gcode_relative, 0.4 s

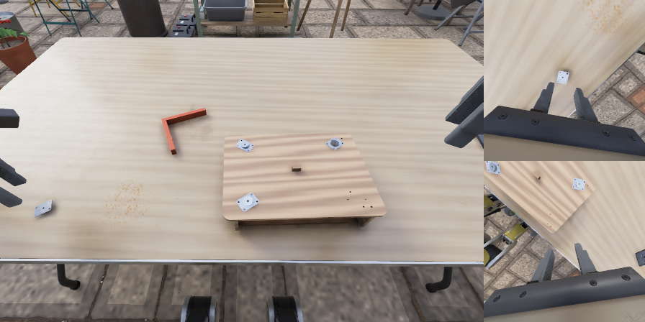R 331 -290 244, 1 0 -100, 85 -52 0, 40. L 324 430 87, 0 0 -100, -92 -40 0, 39. Base. Head 0 52. Camera 115 0 443, 62 0 -79, 0 -100 0

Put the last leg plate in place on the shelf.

T2 G91 G1 X3.9 Y-4.4 Z-17.3 A0.0 B0.0 C0.2 S39.3
